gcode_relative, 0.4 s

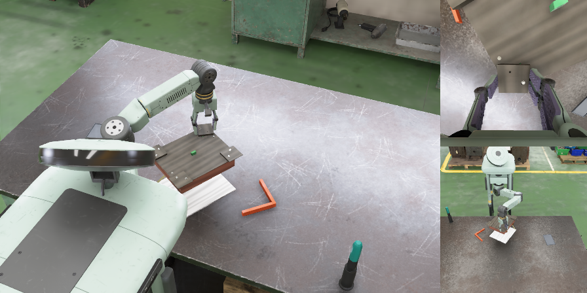R 809 56 205, -1 2 -100, -56 83 2, 58. Base. Camera -470 -560 1448, 67 29 -69, 39 -92 -1

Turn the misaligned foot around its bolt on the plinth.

G91 G1 X0.0 Y0.0 Z0.0 A0.0 B0.0 C0.0 S45.4
